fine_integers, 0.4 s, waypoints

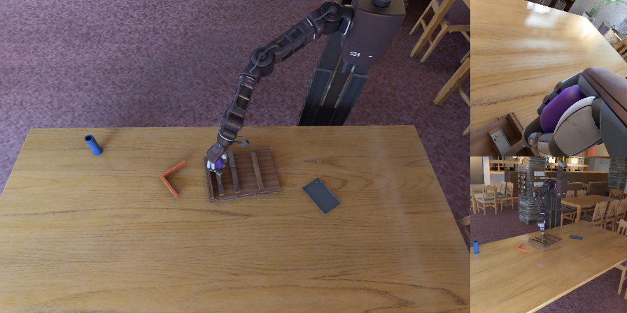R 617 -476 175, 12 12 -99, 75 -66 1, 21, tips 13 21 104, 19 53 104, 5 57 105, -8 36 47, -18 35 43. Base. Camera 1162 -314 1180, -52 -9 -85, -21 98 2
61667,-47584,17477,-27956,-12766,-2453,2083,1301,2147,10424,1931,5299,10433,513,5679,10483,-828,3563,4674,-1826,3549,4289,0,0,0

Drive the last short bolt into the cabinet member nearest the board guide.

61694,-47685,17373,-27997,-12793,-2480,2676,1295,1935,10446,1914,5558,10434,552,6011,10499,-825,3516,4734,-1799,3552,4298,3,-7,-1
